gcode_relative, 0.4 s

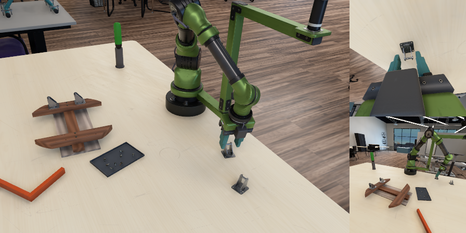R 28 336 47, -7 -25 -97, 97 -26 0, 42. Camera 602 977 674, -42 -74 -54, -88 47 3

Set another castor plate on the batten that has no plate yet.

G91 G1 X0.5 Y-2.6 Z-10.9
